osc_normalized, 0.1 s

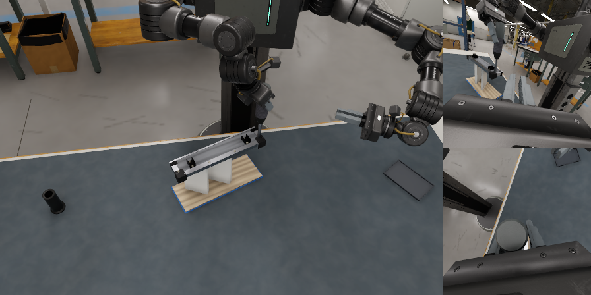R 491 77 340, -35 37 -86, 71 70 1, 37. L 464 312 291, -26 -96 0, -96 26 0, 9. Base. Camera 1267 30 1099, -62 -6 -78, -10 99 1

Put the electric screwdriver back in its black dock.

[0.000, 0.000, 0.000, 0.000, 0.000, 0.000, 0.51, 0.000, 0.000, 0.000, 0.000, 0.000, 0.000, 0.82, 0.000, 0.000, 0.000]
